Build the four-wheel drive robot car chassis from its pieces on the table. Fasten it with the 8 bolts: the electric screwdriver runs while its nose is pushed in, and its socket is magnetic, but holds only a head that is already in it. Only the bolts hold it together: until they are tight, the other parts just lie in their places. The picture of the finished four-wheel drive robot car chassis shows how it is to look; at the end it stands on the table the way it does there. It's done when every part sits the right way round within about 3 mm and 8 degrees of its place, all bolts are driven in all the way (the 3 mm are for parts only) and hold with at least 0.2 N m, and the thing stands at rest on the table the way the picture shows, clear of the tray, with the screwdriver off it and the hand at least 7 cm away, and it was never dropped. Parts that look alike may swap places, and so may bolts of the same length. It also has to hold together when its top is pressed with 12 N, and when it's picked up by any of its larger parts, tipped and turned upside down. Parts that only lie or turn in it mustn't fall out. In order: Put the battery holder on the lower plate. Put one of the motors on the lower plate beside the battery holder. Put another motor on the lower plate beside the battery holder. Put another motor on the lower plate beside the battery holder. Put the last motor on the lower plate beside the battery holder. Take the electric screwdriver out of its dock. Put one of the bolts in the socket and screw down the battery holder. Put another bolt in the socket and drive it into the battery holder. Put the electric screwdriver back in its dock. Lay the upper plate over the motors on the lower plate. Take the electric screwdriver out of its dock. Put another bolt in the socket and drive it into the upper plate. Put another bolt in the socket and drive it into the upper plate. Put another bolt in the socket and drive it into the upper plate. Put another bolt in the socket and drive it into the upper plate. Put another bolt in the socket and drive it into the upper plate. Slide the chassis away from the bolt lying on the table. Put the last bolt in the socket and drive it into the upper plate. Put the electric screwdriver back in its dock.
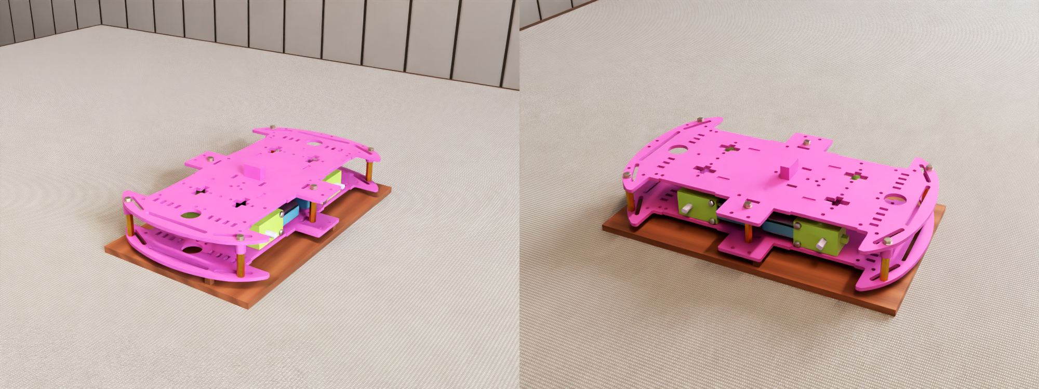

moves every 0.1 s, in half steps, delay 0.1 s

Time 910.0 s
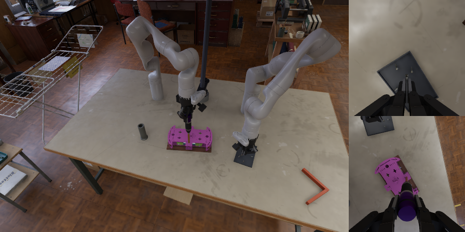C543 R502673427505600499436502424031e451581487 L574723407501600499447501585002e627588428

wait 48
R500500500 L500496500
R500504500 L498486500
R500508500 L494474505502504502500
R500510500 L479468516511514505500
R500514500 L462468528519524510500e541530482
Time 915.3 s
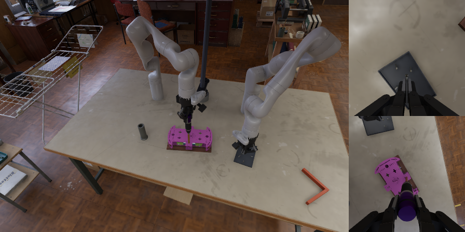C543 R502674427505600499436502424031e451581487 L573721407501600499448501585002e628587430

L448468541526534516500e547556462
R500514500 L442468547530540519500
L436472552532544523500
L438478552533544527500
